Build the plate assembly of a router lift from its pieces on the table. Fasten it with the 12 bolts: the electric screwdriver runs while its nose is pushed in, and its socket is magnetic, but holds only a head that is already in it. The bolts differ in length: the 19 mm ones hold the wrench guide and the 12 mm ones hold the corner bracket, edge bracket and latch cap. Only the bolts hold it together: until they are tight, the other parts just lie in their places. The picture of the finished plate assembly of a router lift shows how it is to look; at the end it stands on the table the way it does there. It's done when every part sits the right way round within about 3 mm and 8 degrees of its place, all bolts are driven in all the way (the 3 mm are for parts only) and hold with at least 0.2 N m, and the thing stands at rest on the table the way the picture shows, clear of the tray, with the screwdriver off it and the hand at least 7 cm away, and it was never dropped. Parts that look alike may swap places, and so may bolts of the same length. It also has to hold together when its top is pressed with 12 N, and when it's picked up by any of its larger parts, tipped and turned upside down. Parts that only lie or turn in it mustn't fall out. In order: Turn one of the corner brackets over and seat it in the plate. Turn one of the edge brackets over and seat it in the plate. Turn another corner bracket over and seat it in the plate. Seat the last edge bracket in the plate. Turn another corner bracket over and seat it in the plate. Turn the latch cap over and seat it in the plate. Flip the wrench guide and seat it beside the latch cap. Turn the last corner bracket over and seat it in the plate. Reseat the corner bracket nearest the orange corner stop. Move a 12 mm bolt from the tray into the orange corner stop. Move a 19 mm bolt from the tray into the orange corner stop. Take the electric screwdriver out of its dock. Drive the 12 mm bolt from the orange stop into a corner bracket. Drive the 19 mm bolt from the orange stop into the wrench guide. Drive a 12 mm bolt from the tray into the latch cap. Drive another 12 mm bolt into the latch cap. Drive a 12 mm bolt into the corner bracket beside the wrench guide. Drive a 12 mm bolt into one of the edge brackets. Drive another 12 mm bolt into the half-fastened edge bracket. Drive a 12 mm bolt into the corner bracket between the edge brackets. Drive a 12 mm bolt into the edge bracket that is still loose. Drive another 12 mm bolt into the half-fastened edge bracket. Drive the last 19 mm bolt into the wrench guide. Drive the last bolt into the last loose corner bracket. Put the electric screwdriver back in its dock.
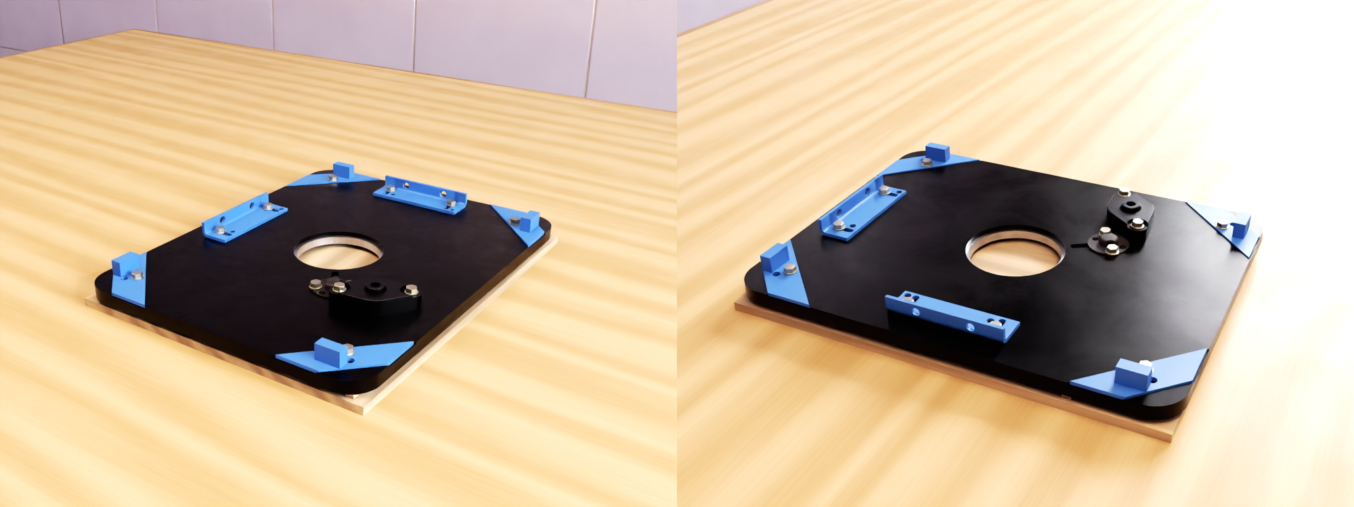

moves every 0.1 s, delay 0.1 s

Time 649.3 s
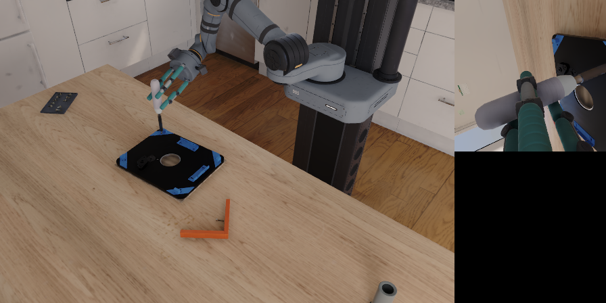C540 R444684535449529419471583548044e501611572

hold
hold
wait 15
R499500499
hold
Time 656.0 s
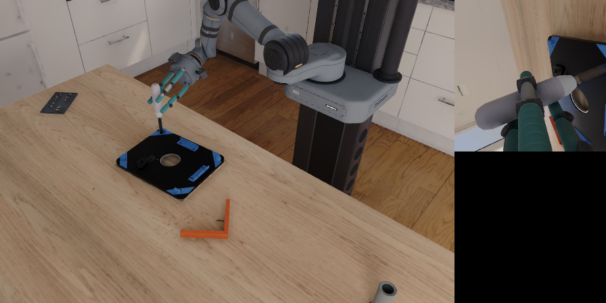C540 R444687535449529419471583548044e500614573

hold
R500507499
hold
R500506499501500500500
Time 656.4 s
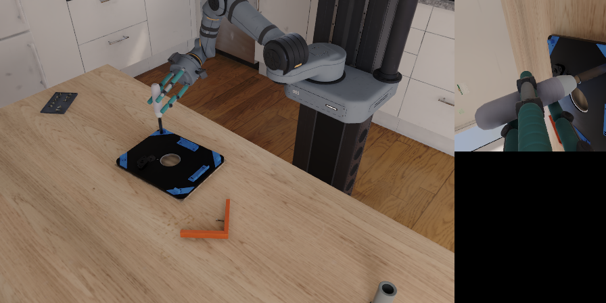C540 R444687535449528419471583547044e500615573

hold
R499507499
hold
hold
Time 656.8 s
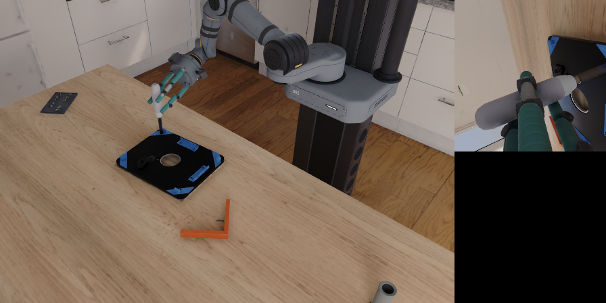C540 R444687535449528419471583547044e499615573

hold
R500507499
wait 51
R499506499
R499504499
R500500499
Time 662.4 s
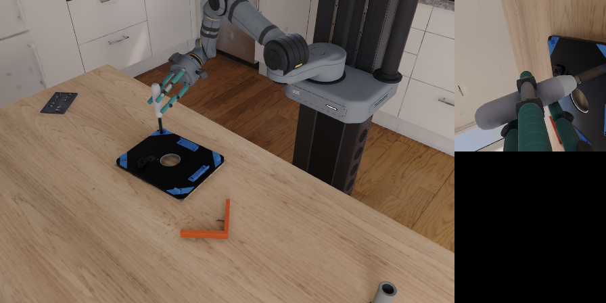C540 R444687535449528419471583547044e499615573

R501495499
R501487496501499498500
R502479492500499495500
R503471484500498490500
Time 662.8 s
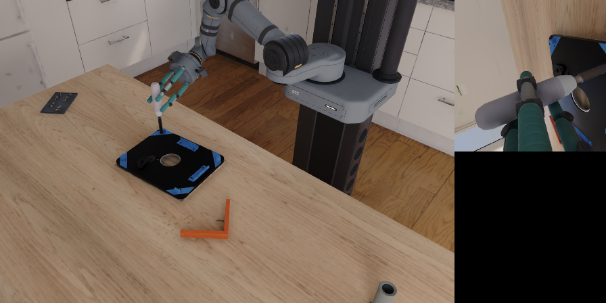C540 R444684534450531419473583548044e501608570

R504467476500498486500
R504468467501498480500
R506473461501498477500
R508481455503498475500
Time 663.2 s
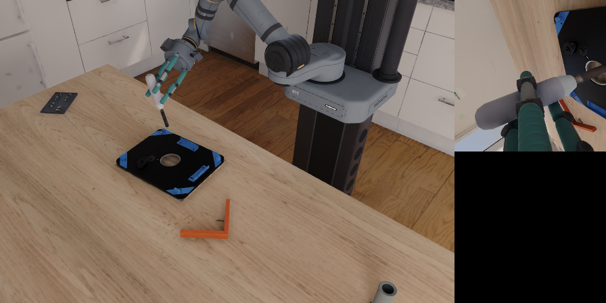C540 R445671522461543419493587549044e503592555

R508489452505500474500
R508496451507502474500
R509500450509504474500
R509501450511506475500
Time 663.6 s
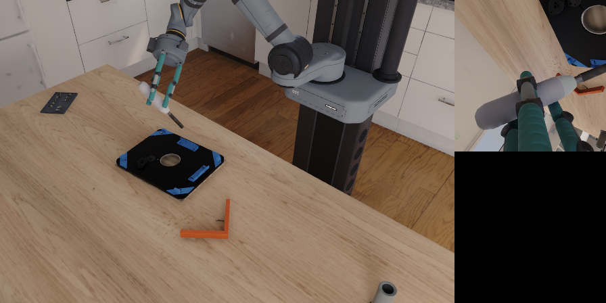C540 R449667502482562424527578557044e504584536

R509501451512507477500
R508501450513508479500
R507501449514510482500
R507502449516511484500
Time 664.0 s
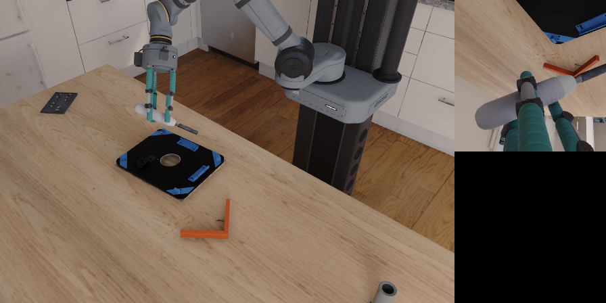C540 R452668480499579438556552565044e505582517

R507502450516512487500
R506506454515512490500
R506511459514512492500
R505520466512510495500
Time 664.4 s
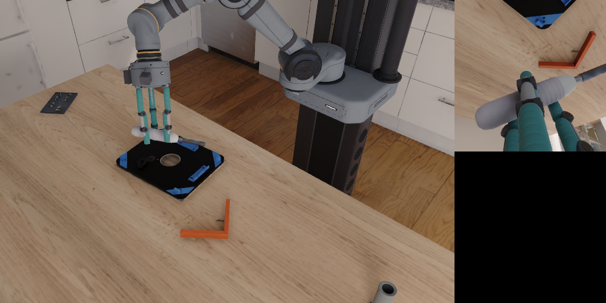C540 R455670459506591459574524563044e505585499

R504529472509509497500
R503539478507507499500
R501545483506506500500
R501548485505505500500
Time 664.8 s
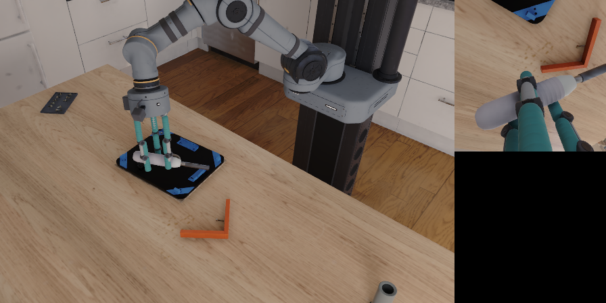C540 R456684448506596471582512556044e503594487

R501548486505505500500
R502546487504505500500
R503541489503504501500
R502533492502503501500
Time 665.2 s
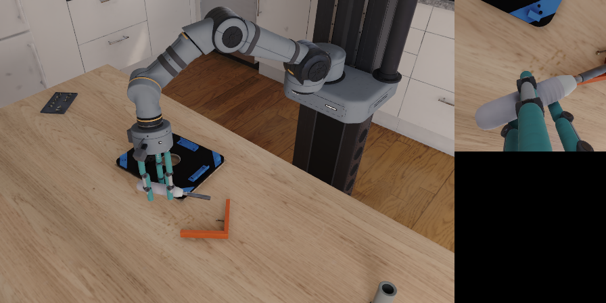C540 R457705441505597478585508551044e500605479

R501525495502503500500
R500516498
R500508500
R501502501
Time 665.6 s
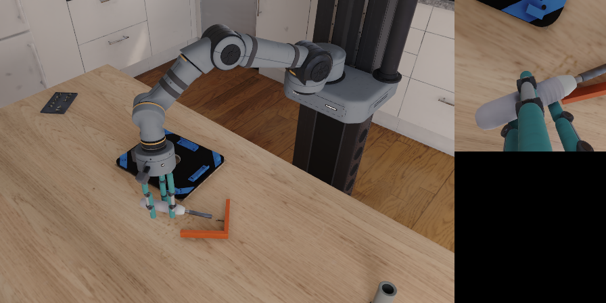C540 R457714439504598480587507549044e499611477

hold
hold
hold
hold
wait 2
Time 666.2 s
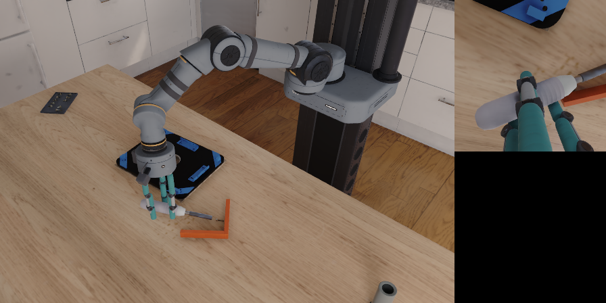C540 R458715439504598480587507549044e499611477

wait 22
R501500500
R502501500
R503503501
R504503501501500500500e503505498
R503503500
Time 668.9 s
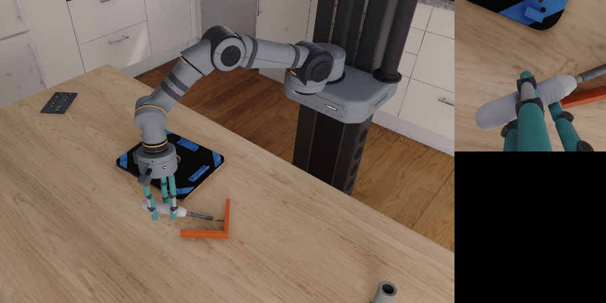C540 R458716439504598480587507549044e499611477

R501503499
R499502500
hold
hold
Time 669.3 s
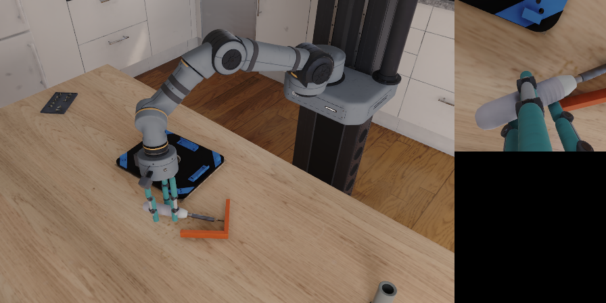C540 R459717439504598481587506549044e500613476

hold
hold
R500500500
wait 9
R501498499500499500500
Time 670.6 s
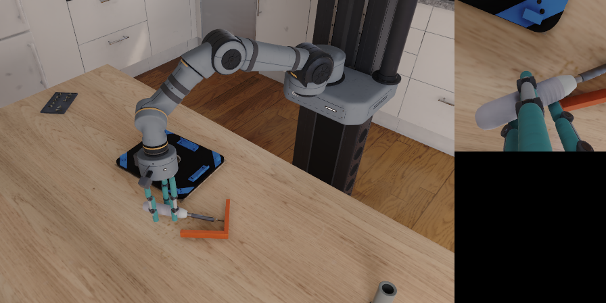C540 R459717439504598480587506549044e500613476

R502497497500498500500
R503496497500498501500
R504497499
R504499501
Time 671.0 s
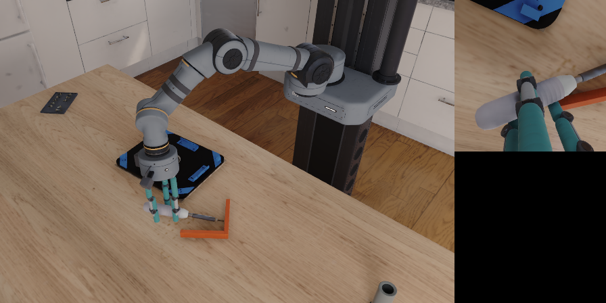C540 R460716438504598481586507551044e501612476

R504499500
R504499500500500499500
R504498500
R502499500
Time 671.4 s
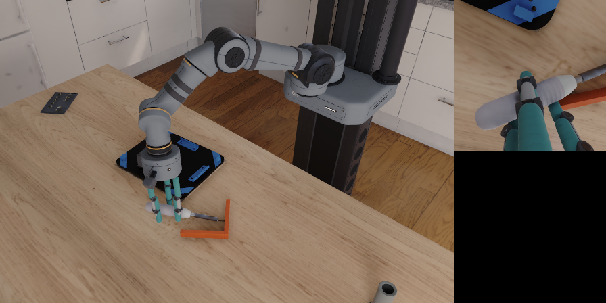C540 R461716438504598481586507551044e502611475

R502501500
hold
R502501500
R502501500
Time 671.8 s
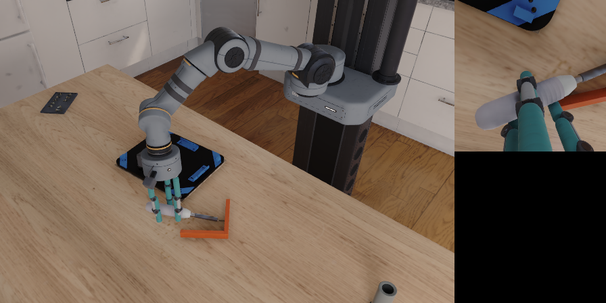C540 R461717438504598480586506551044e502611475

hold
hold
hold
hold
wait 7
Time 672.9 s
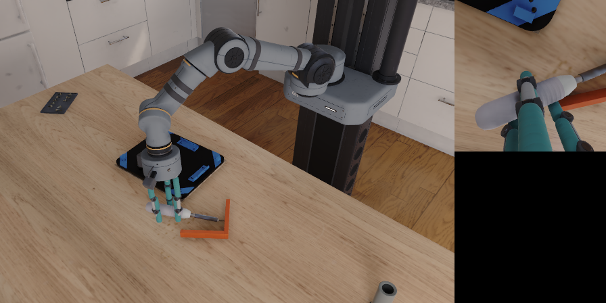C540 R461717438504598480586506551044e501612475

hold
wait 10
R500499499
R499499499
R497499500
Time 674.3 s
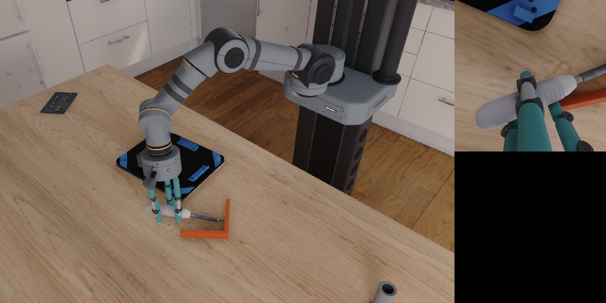C540 R461717438504598481586506551044e501612475

R497499499500499500500
R498498495500496500500
R500498493500494500500
R500499495
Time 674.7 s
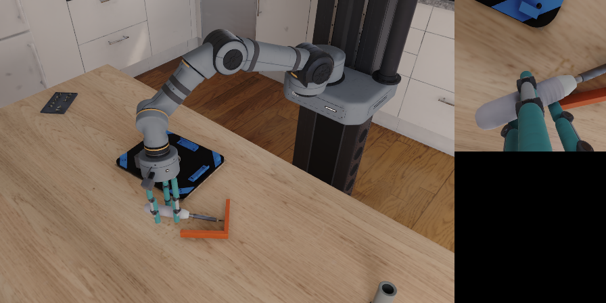C540 R460717437505598481584506553044e500613475

hold
R500499501499500500500
hold
hold
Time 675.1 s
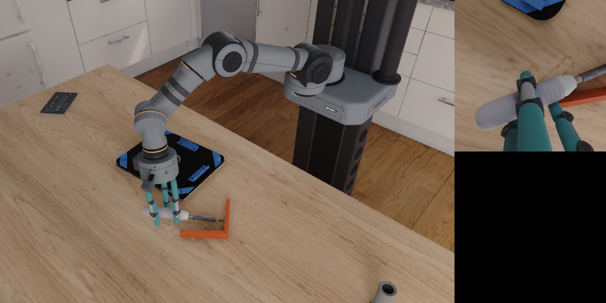C540 R460717436506598480583506556044e500613475

hold
hold
R500499500
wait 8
R501498498500498500500
R502497497500497500500
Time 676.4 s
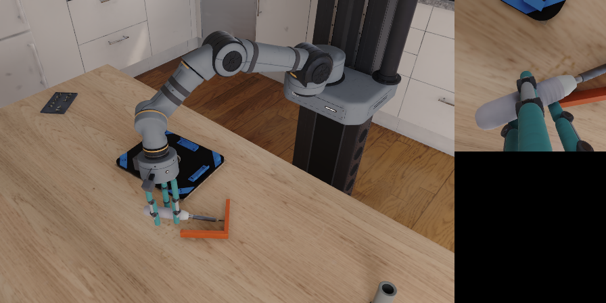C540 R460716436506598480582507557044e500613474

R503498498
R503499500
R504499501
R503499501
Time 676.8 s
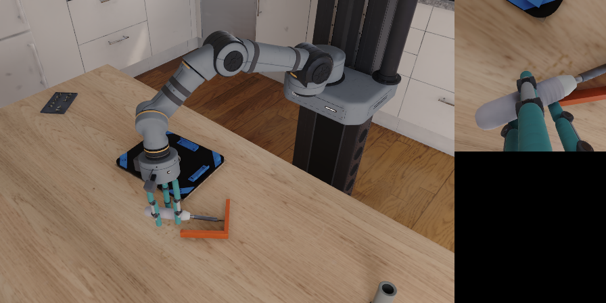C540 R461716435506598480581507558044e501613474

R502500501
R502502500
hold
R502502500
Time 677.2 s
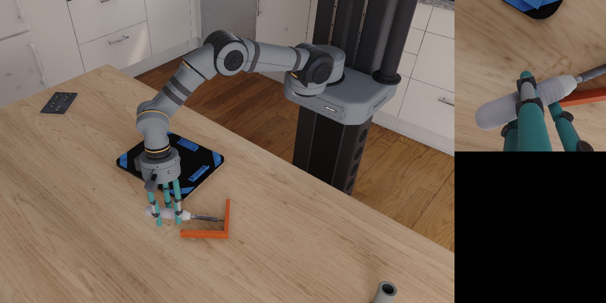C540 R461717435506598480581507558044e501613474

R502501500
hold
hold
hold
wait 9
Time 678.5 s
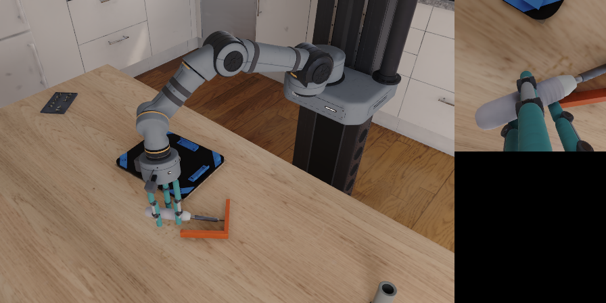C540 R461717435506598480581507558044e501613474

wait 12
R502501500
R503502500
R505503500
R506503500
R506502499
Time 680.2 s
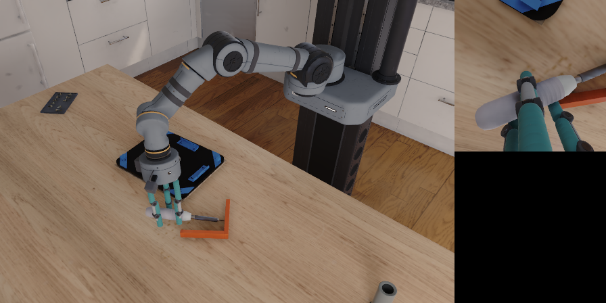C540 R462717435507598480581506558044e501613474

hold
hold
R502502499
R501501499
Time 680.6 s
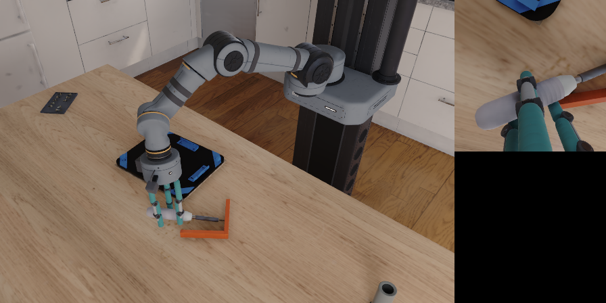C540 R462717435507598480581506558044e501613474

R500500499
R500499499
hold
hold
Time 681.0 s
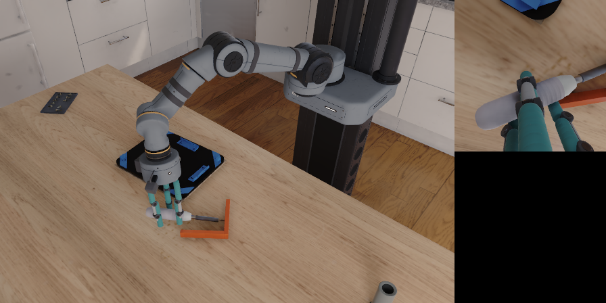C540 R462717435507598481581506558044e501613474

hold
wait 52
R499498500
R498496500
R496491501
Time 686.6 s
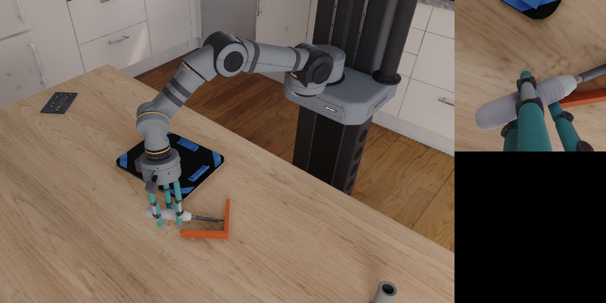C540 R462717435506598481581506558044e501613474

R494484504499499500500
R492477510495496500500
R491473516491492501500
R489471525487488502500
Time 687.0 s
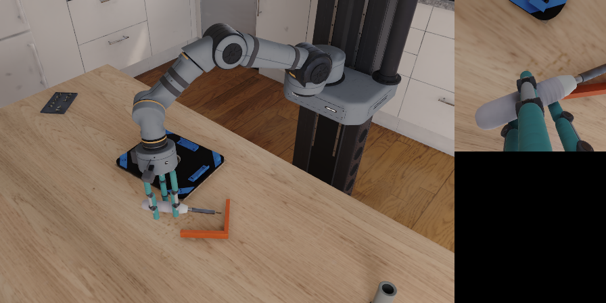C540 R459708439506596474577512563044e500607480

R486470534484486504500
R483472540480484507500
R483475542478483510500
R483478544478484514500
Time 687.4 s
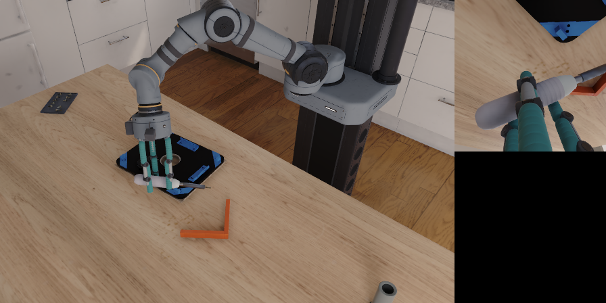C540 R453698452505589454561534571044e498600494

R482479545478485518500
R482479544479486521500
R482478543480488524500e495509548
R482477543483491527500
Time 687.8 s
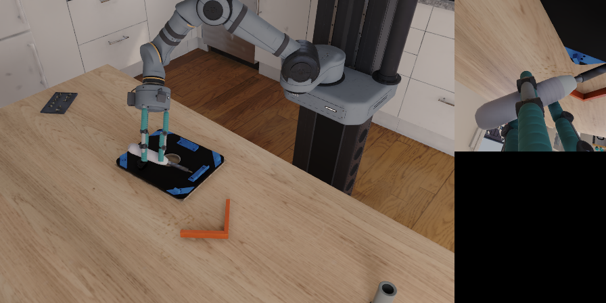C540 R445688473493567426527573563044e494599521

R483475543485493530500
R485475542487495531500
R485477541489497531500
R487483534492499527500
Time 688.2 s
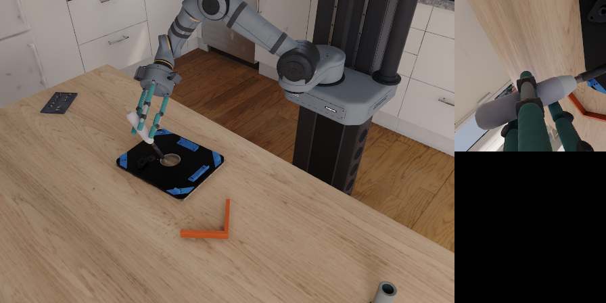C540 R438677491473543414485587548044e495603538

R489490527494500523500
R493498517496500515500
R496503510498500509500
R499505504
